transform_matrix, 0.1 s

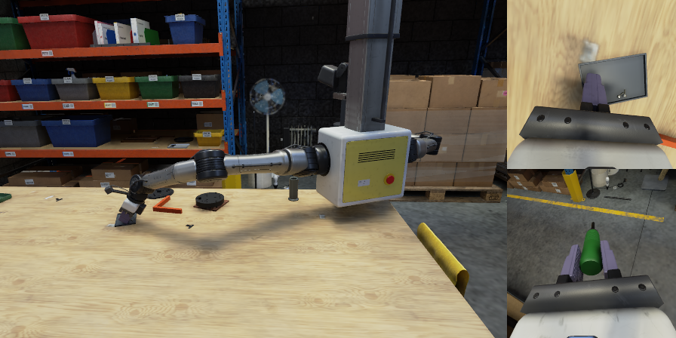R 613 -311 146, 89 8 -44, 8 -100 -1, 30. L 204 921 23, 19 51 -84, 95 -32 2, 0. Base. Camera -1036 749 583, 91 -27 -31, -29 -96 -3
right matrix: 0.439 0.081 0.895 0.613 0.028 -0.997 0.076 -0.311 0.898 -0.009 -0.440 0.146; gripper: 0.030
left matrix: 0.256 0.949 0.185 0.204 0.799 -0.316 0.512 0.921 0.544 0.017 -0.839 0.023; gripper: 0.000
base: 0.000 0.000 0.000

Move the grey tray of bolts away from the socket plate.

right matrix: 0.437 0.080 0.896 0.610 0.029 -0.997 0.075 -0.313 0.899 -0.007 -0.437 0.147; gripper: 0.000
left matrix: 0.245 0.958 0.147 0.167 0.827 -0.286 0.485 0.911 0.506 0.002 -0.862 0.018
